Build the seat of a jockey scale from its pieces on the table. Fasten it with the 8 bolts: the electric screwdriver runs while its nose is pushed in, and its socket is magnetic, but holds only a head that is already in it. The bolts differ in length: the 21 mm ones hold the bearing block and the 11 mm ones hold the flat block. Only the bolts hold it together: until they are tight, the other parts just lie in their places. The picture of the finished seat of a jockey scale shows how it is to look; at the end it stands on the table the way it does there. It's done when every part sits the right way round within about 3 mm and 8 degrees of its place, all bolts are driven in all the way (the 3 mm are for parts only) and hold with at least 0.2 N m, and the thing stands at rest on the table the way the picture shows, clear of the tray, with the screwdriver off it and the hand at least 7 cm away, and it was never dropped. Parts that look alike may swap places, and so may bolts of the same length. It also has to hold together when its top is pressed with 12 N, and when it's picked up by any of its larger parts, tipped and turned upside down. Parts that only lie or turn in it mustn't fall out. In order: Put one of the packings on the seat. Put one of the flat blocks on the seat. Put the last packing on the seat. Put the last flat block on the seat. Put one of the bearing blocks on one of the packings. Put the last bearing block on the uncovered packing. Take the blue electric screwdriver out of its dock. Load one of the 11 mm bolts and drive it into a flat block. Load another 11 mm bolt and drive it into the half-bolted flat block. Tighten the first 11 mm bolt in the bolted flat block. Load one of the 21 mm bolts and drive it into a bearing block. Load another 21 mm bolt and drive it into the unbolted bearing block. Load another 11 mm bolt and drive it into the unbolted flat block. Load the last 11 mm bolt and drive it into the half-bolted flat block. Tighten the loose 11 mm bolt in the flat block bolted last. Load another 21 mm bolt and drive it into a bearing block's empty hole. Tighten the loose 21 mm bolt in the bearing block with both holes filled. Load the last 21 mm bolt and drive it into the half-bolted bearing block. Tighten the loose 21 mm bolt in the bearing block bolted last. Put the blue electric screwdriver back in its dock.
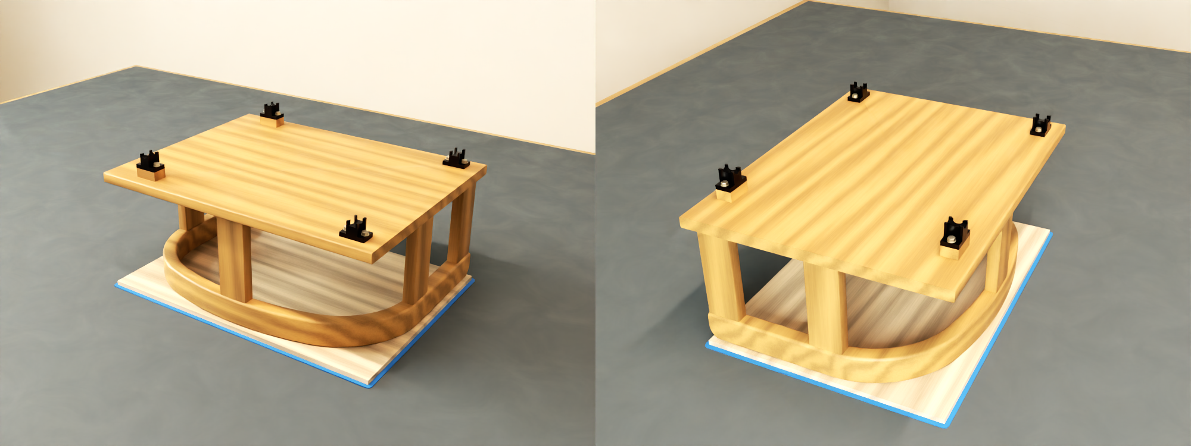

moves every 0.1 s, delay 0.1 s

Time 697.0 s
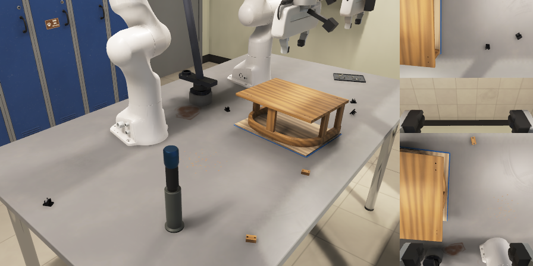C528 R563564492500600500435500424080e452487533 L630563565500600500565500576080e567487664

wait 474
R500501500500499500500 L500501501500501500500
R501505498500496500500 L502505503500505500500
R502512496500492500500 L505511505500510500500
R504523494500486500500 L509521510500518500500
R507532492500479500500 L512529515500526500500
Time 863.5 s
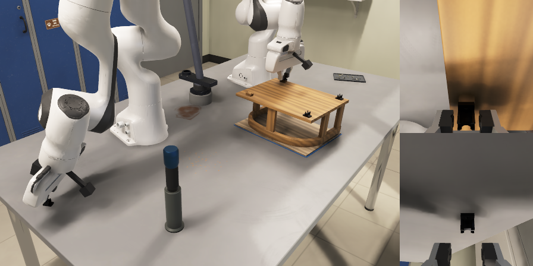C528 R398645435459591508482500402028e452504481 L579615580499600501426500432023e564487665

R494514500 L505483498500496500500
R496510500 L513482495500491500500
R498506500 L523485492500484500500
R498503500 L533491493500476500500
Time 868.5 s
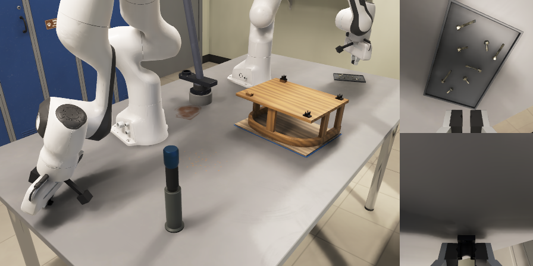C528 R396650435459591508482500402015e452509475 L690634683500600500488500599007e612500664

R522478508500502500500
R530477509500503500500
R537476507500503500500
R541474504501504500500
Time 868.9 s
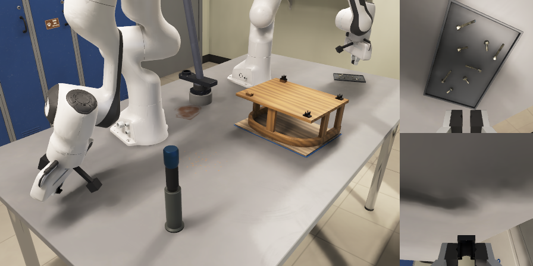C528 R405641438459591508479499402015e453500486 L690634683500600500488500599007e612500664

R543473501501504499500
R544473500501504499500
R543473500501504500500
R543473502501504500500
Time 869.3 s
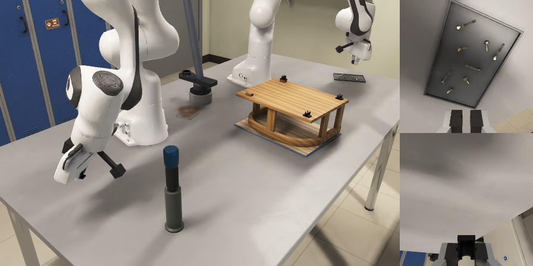C528 R422630439460591510474499403015e451492504 L690634683500600500488500599007e612500664

R543473504500504499500
R543473505500504499500
R543473507501505500500
R542473509501505500500
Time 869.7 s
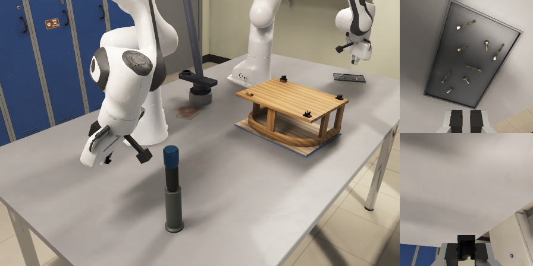C528 R440619440461591512468499405015e446488517 L690634683500600500488500599007e612500664

R542473511500504500500
R542473513500504499500
R542474515501504499500
R541474516501504500500
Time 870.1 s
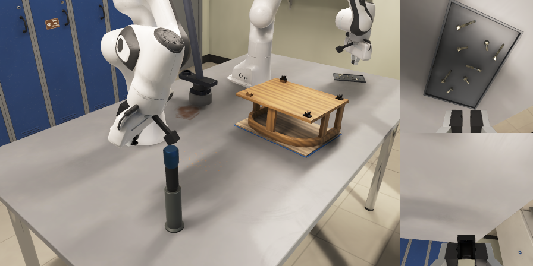C528 R457608445462591514462499407015e441488526 L690634683500600500488500599007e612500664

R541478519501504500500
R541482521501504500500
R541490524501505500500
R541497526501505500500
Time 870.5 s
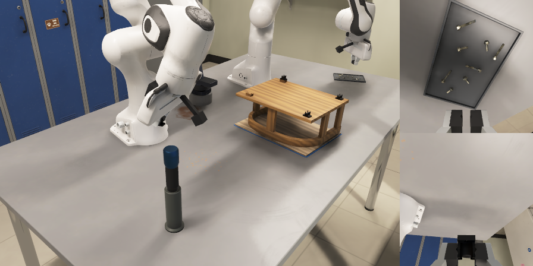C528 R474598452463592516457499410015e439488531 L690634683500600500488500599007e612500664

R541502529501505500500
R541504531501505499500
R540505533501504499500
R538505534501504499500
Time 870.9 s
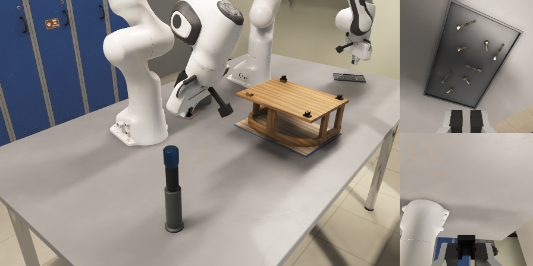C528 R491598464465591519450499413015e442488531 L690634683500600500488500599007e612500664

R536505536501505500500
R535505538501505500500
R533505540501505500500
R531505541500505499500
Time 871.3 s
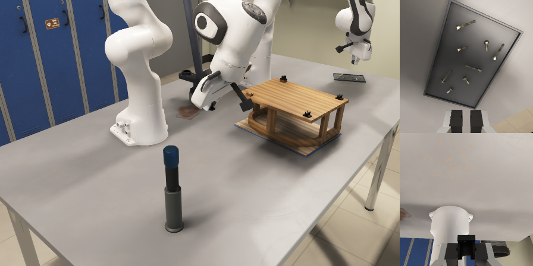C528 R506600479466591522445499417015e445487530 L690634683500600500488500599007e612500664

R528505542500505499500
R526505543501504500500
R524505545501505500500
R523506546501505500500
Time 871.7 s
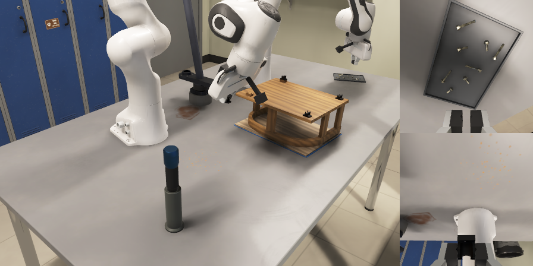C528 R518602496467591524439499421015e448487531 L690634683500600500488500599007e612500664

R520506547501505499500
R518506548501504499500
R516504549501505500500
R515504548501505500500
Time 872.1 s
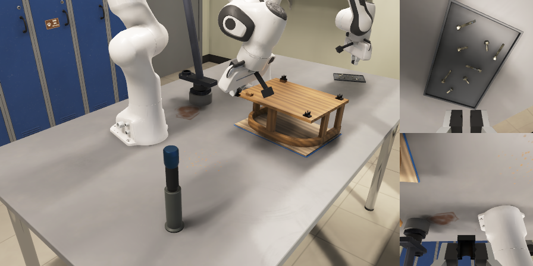C528 R527604515469591526434499425015e450487532 L690634683500600500488500599007e612500664

R517504546501504500500
R520505543502504500500
R524504536502504500500
R525503528501503500500
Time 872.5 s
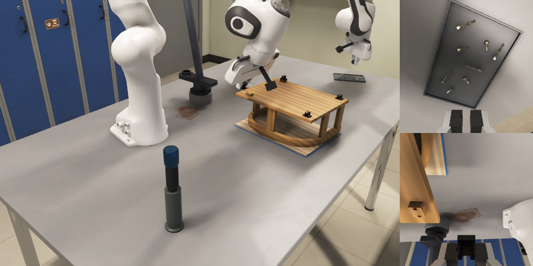C528 R534606534470591529429499429015e454487533 L690634683500600500488500599007e612500664

R521501519
R514501512
R507501506501501499500
hold
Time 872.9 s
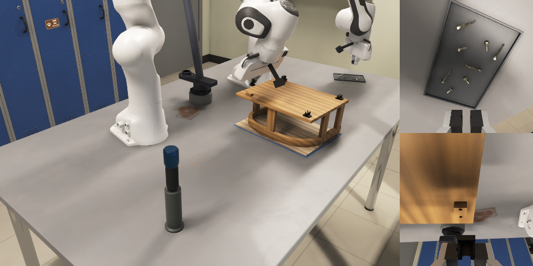C528 R543607543471591530428500431015e462488532 L690634683500600500488500599007e612500664

hold
hold
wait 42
R500502501
R499506502
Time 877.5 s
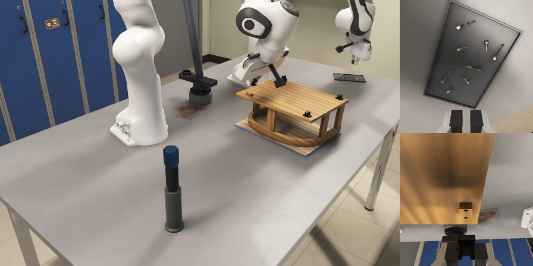C528 R543607543472591531427500432015e462488532 L690634683500600500488500599007e612500664

R497511504
R496513505
R496513504
R498510503
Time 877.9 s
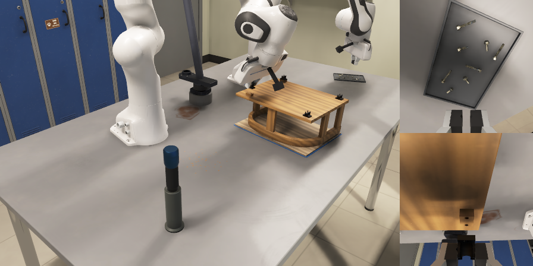C528 R542611545471591531427500432015e464488532 L690634683500600500488500599007e612500664

R499506501
R499504500
R499503500
R500503500
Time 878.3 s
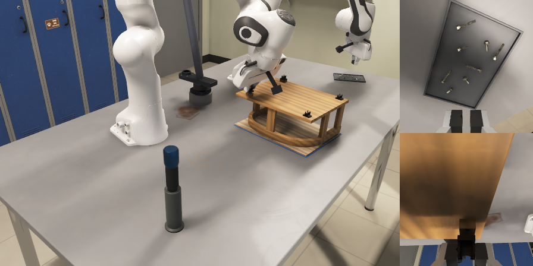C528 R542614546472591531427500432015e466489532 L690634683500600500488500599007e612500664

R500502500
R500502500
R500502500
hold
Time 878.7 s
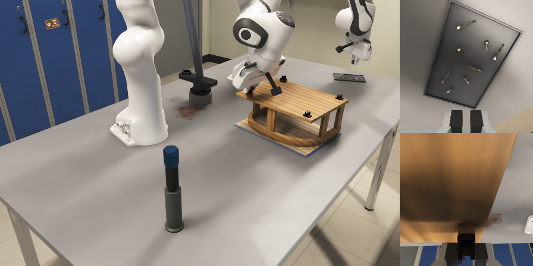C528 R541615546472591531427500432015e467489532 L690634683500600500488500599007e612500664

hold
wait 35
R500500500500500500515
R500500500500500500509
hold
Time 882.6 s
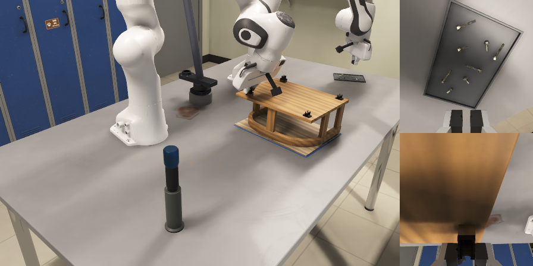C528 R541615546471591531427500432021e467489532 L690634683500600500488500599007e612500664

hold
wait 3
R501499500
R501496499
R501493498
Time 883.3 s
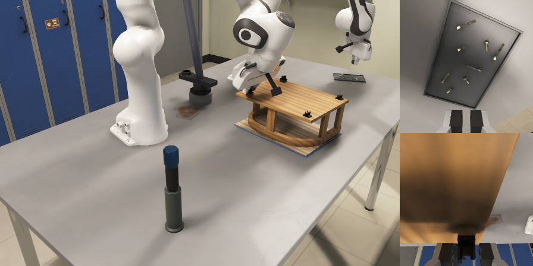C528 R542615546471591531427500432024e467489532 L690634683500600500488500599007e612500664

R502489496
R501485494
R499482489499499499500
R495482481
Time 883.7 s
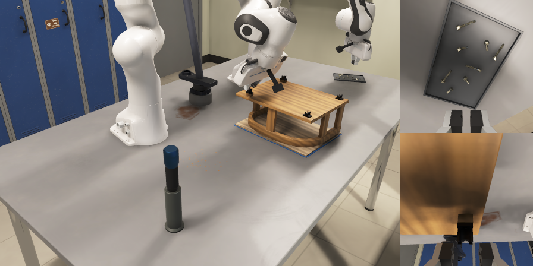C528 R542611544472591531427500432024e464488532 L690634683500600500488500599007e612500664

R490485473499499498500
R485488463498498498500
R482490458498497497500e476499498
R483493454497497497500
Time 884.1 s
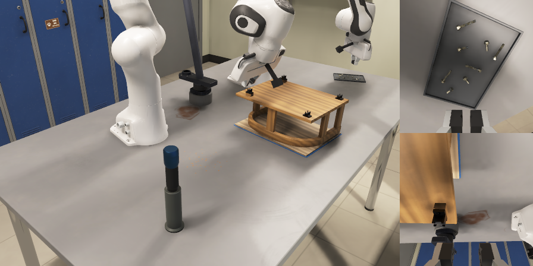C528 R538604533474592528429501430024e455487533 L690634683500600500488500599007e612500664

R486494453497497497533
R488493452497497497500
R490492450497497496500
R489493450497497496500
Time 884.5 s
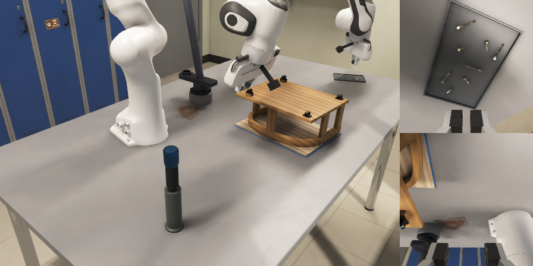C528 R532601514477594524432503427041e447487532 L690634683500600500488500599007e612500664

R488494450497497496500
R486493451496497497500
R483493452496497497500
R481493454496497496500
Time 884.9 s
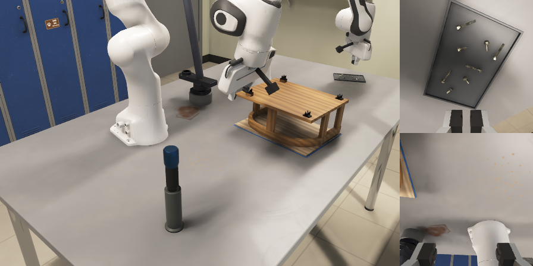C528 R526598493482596520435504424057e444488532 L690634683500600500488500599007e612500664

R478493455496497496500
R476492456496497497500
R474492457496497497500
R473492458496497496500
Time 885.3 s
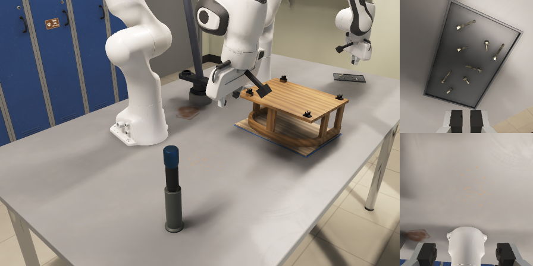C528 R517595474486598515439504421057e441488532 L690634683500600500488500599007e612500664

R472493459496497496500
R471493459496497497500
R472493458496497497500
R474492457496498497500
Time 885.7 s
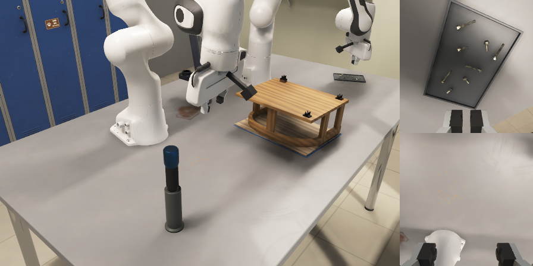C528 R505592457491599510443503418057e438488533 L690634683500600500488500599007e612500664

R476494456496498497500
R477495454497497497500
R478497454497497498500
R477500454496498498500
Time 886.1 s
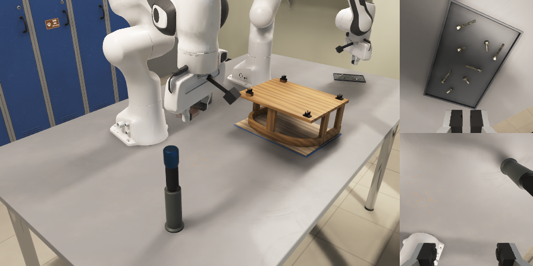C528 R495589439496600505447502415057e440488529 L690634683500600500488500599007e612500664

R478503457497498498500
R480505461497499498500
R485505468497499499500
R489504478
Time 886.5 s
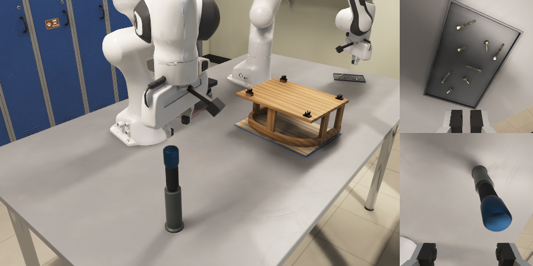C528 R485590421499600502450501414057e446488521 L690634683500600500488500599007e612500664

R494503488
R498501495499500499500
R500501498
hold
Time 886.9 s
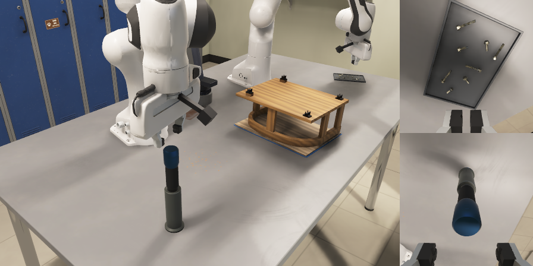C528 R482591415500600500450500413057e449488517 L690634683500600500488500599007e612500664

hold
hold
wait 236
L500501500500499500500
R501504500 L499502500500494500500
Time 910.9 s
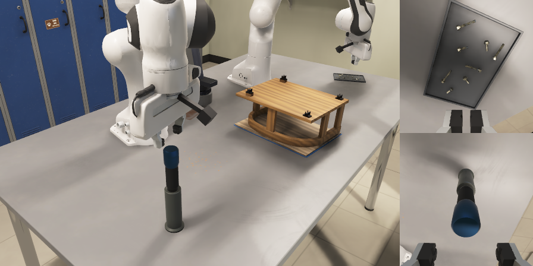C528 R482591415500600500450500413057e449488517 L690634683500600500487500599007e612500664

R502509500 L497503500500488500500
R502517500 L494504499501479500500
R501521499 L492506499501470500503
R501523500 L492507499500465500500
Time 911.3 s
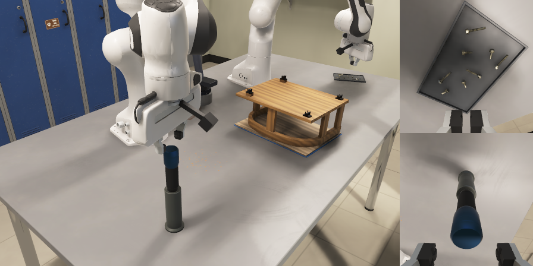C528 R483596415500600500451500413057e451488516 L689635682500600500465500594007e612500663

R501520499 L492507500500463500500
R500516499 L492507499500463500500
R499512500 L491508499500463500500
R500507500 L491508500500463500500
